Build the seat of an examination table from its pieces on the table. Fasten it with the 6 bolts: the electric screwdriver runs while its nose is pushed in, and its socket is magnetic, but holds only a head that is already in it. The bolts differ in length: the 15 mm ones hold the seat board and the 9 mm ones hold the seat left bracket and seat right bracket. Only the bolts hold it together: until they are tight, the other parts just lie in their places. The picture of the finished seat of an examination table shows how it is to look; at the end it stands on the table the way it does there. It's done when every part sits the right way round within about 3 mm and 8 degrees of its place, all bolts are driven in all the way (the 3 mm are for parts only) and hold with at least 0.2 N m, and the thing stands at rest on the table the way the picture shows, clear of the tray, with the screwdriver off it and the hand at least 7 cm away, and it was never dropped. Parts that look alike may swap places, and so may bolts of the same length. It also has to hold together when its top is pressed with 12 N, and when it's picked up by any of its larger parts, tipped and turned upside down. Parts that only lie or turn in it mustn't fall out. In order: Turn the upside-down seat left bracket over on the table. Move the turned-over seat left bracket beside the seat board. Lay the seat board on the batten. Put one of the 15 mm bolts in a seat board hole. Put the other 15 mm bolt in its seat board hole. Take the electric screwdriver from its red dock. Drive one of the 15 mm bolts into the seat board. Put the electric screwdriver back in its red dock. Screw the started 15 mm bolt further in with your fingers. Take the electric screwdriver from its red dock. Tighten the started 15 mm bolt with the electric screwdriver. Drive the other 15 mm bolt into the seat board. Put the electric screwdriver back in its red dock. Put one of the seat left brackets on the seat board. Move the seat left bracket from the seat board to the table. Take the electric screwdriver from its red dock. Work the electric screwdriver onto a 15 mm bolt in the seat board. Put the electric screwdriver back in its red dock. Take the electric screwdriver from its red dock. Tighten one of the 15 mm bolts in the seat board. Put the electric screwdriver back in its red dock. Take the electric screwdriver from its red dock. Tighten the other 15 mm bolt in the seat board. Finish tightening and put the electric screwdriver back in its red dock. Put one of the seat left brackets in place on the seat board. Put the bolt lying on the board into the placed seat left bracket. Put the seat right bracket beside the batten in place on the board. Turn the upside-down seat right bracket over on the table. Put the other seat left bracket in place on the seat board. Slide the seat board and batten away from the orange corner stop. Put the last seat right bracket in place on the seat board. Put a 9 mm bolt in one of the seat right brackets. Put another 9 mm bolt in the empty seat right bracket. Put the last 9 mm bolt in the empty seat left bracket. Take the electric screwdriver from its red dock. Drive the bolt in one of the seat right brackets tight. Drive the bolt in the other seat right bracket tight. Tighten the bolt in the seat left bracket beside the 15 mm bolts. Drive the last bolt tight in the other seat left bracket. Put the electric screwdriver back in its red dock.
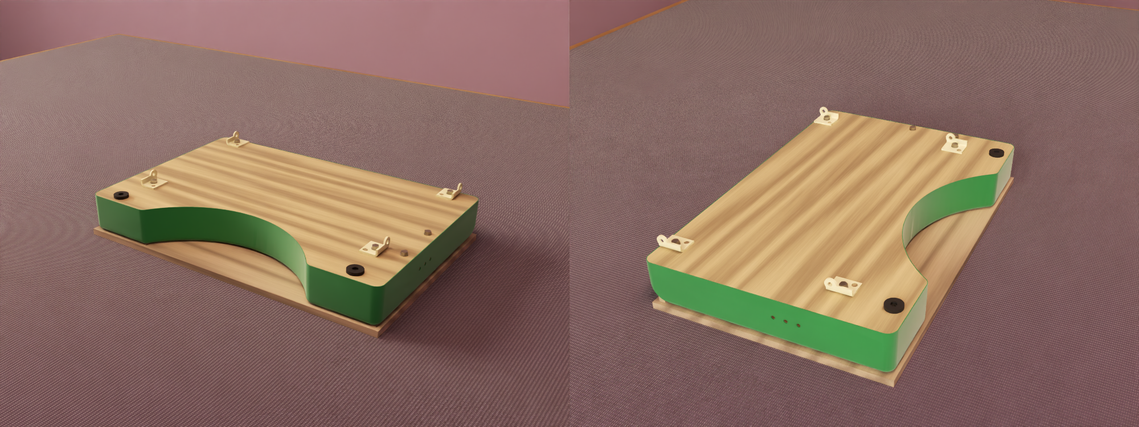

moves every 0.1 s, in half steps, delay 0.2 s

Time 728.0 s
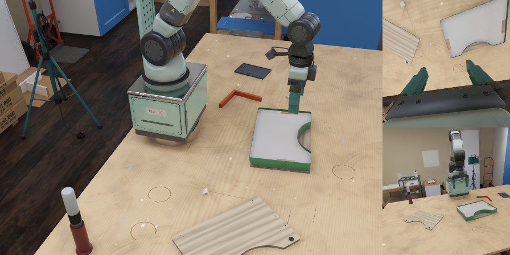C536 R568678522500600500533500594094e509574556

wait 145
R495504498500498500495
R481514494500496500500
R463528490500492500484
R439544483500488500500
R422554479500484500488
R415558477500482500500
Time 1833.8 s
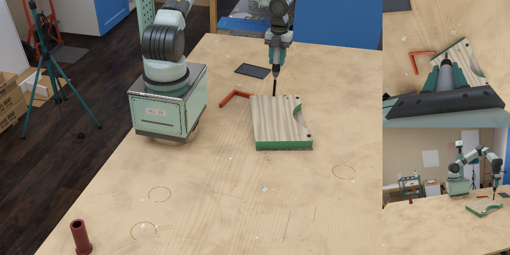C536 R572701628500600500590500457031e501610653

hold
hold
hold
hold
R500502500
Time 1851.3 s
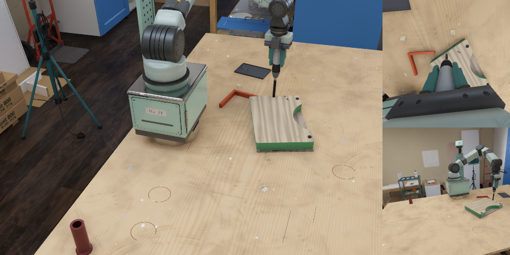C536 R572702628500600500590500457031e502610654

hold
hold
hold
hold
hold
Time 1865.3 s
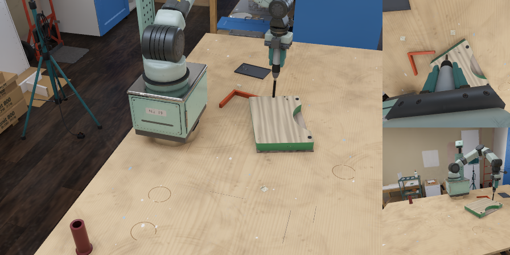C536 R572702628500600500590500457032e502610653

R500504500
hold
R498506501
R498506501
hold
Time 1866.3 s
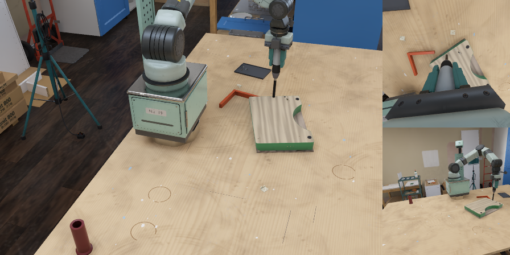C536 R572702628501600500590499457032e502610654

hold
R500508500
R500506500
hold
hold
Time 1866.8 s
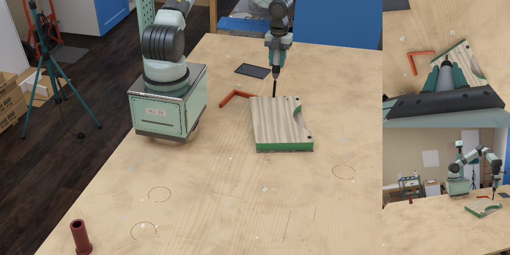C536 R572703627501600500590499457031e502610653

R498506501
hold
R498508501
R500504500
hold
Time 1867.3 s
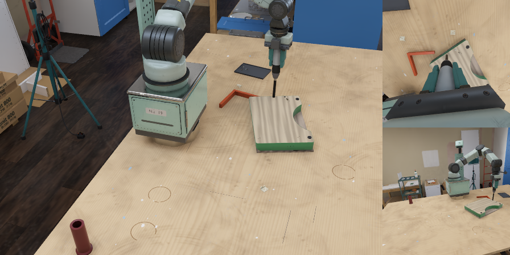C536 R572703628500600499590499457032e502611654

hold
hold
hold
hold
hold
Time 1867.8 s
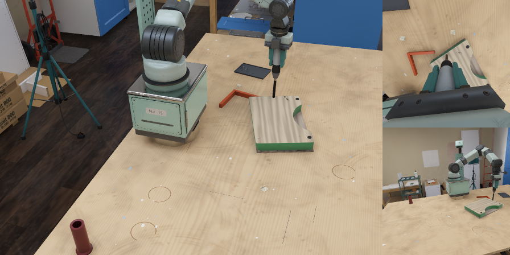C536 R572702627500600500590499457032e502610654

hold
R500506500
hold
hold
hold
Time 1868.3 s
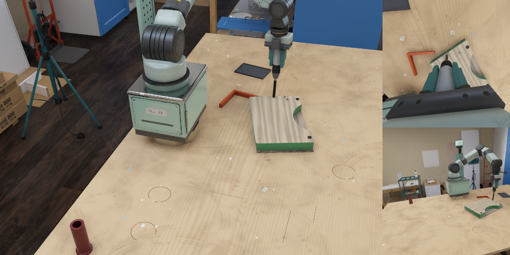C536 R572703628500600500590499457032e502610654

R498504501
hold
hold
hold
hold
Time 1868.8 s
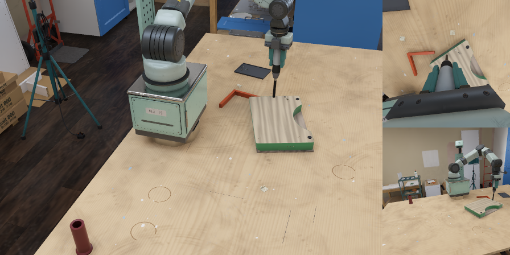C536 R572702628501600500590499457031e502610654

hold
hold
hold
R498506501
hold
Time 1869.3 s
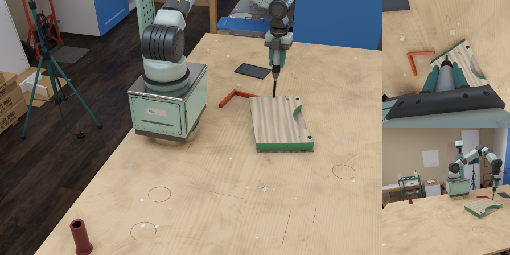C536 R572702628501600500590499457032e502610654

hold
hold
hold
R498506501
R500504500
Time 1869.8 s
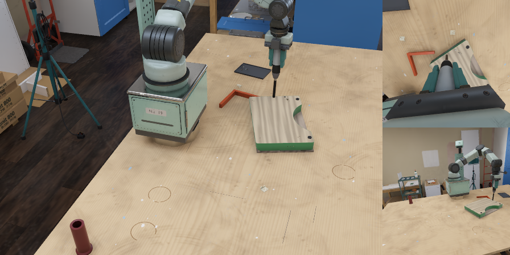C536 R572703628501600500590499457032e502610654

hold
hold
R498506501501496502500e501508504
R498506501501488502500
R496506501500480500500
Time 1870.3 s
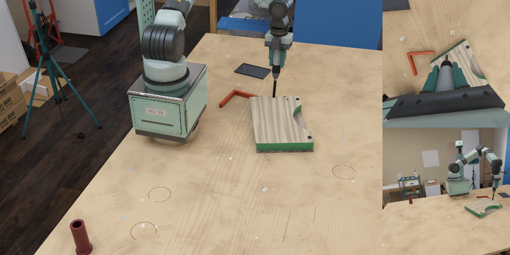C536 R572702627500600500591500458032e502611654

R494506502500474500500
R494508502501470502500
R496504501501468502500
R496504499501468502500
R496506499499464503500e501498497
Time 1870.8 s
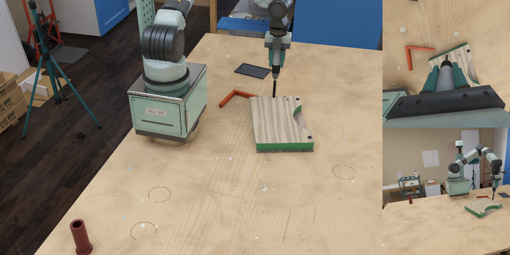C536 R571703628501600500598499479031e502608652

R496506499500472500500
hold
R498506501503496501500
hold
hold
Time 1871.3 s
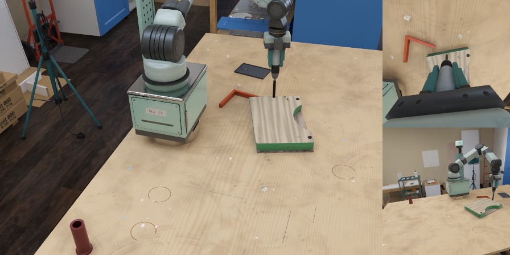C536 R571703628501600500600499498032e502607652

hold
hold
hold
hold
R498506501
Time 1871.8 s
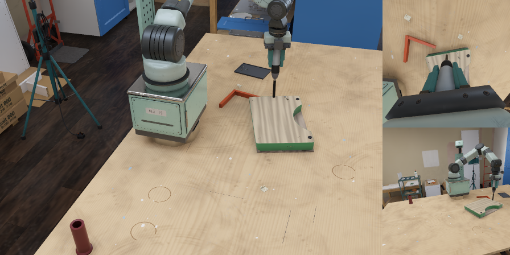C536 R571703628500600500600500498032e502607652

hold
R500508500
R498506501
hold
hold
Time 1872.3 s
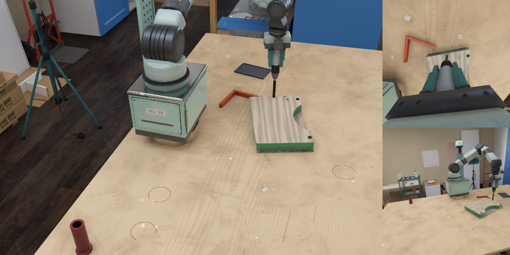C536 R571703628501600501600499498032e502607652

hold
hold
hold
hold
hold
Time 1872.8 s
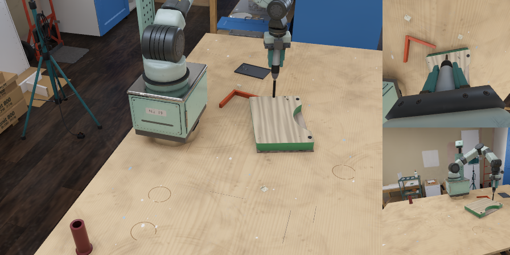C536 R571703628501600500600499498031e502607652

hold
R500508500
R500506500
hold
R498506501500500500500
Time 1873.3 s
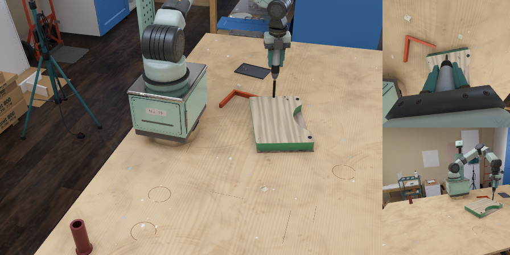C536 R571703627500600500600500498032e502607652

hold
hold
hold
hold
hold
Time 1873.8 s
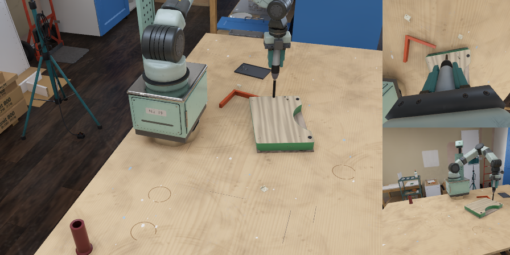C536 R571703628501600500600499498032e502607652

hold
hold
hold
hold
hold
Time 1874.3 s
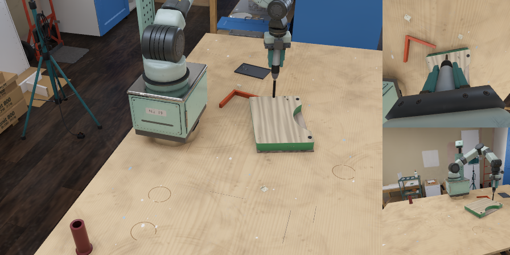C536 R571703628501600500600499498031e502607652

hold
hold
hold
hold
hold
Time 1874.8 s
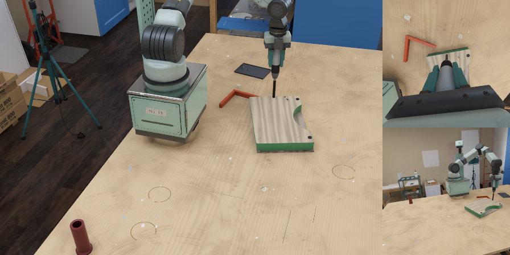C536 R571703628500600500600500498032e502607652

hold
hold
hold
R498504501
R498498501
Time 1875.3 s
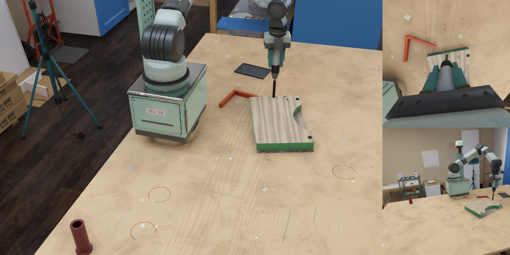C536 R571703628500600499600500498032e501607652

hold
hold
hold
hold
R500504500
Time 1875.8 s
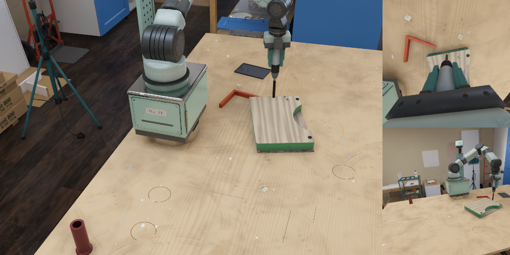C536 R570702628501600500600499498031e501606652

R500502500
hold
hold
hold
hold
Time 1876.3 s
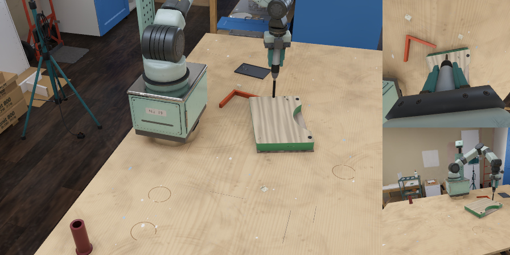C536 R570702628500600500600500498032e501607652

hold
hold
hold
hold
hold
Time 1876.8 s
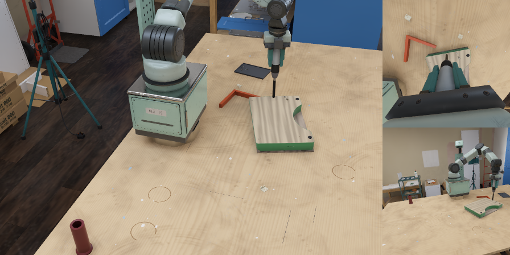C536 R570702628501600500600499498031e501607652

hold
hold
hold
hold
hold
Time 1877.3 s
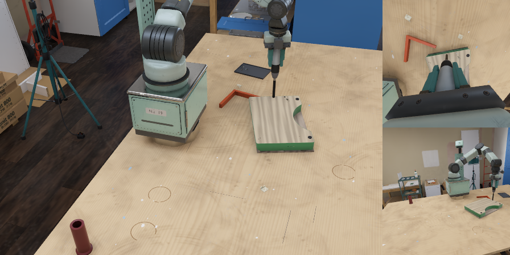C536 R570702628500600500600500498032e501607652

hold
hold
hold
hold
hold
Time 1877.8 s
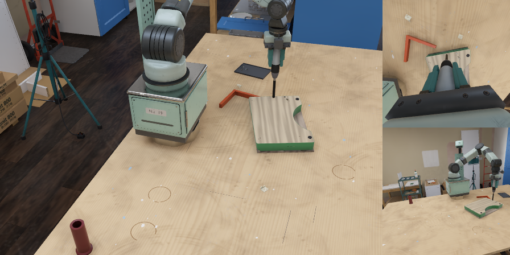C536 R570702628500600500600500498031e501607652

hold
hold
hold
hold
hold
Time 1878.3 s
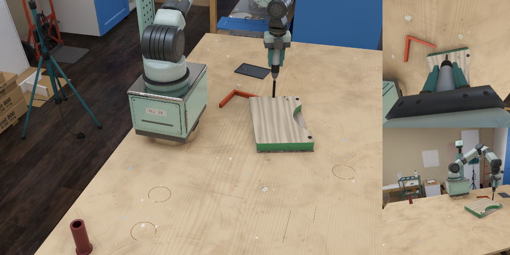C536 R570702628501600500600499498032e501607652

hold
hold
hold
hold
hold
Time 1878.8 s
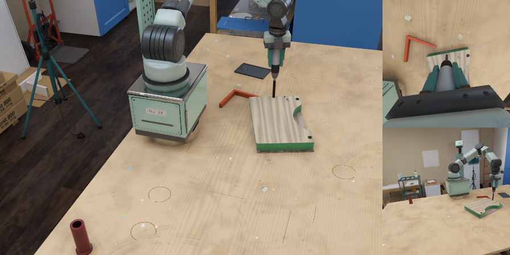C536 R570702628501600500600499498032e502606651

R500502500
hold
hold
hold
hold
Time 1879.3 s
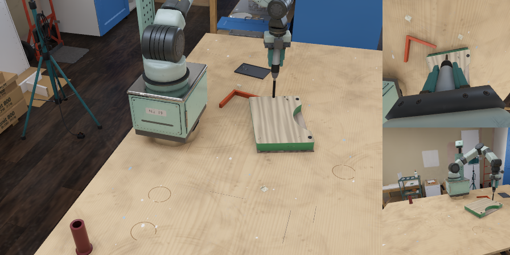C536 R570702628500600500600500498031e501607651

hold
hold
hold
hold
hold
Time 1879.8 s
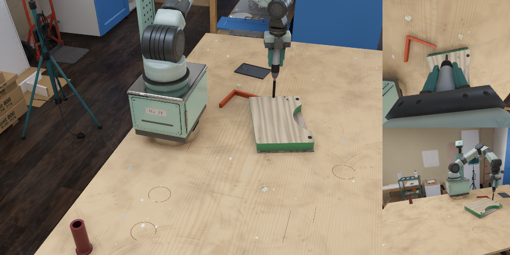C536 R570702628500600500600500497031e501607652

R500504500
R500502500
hold
R500504500
R501502502
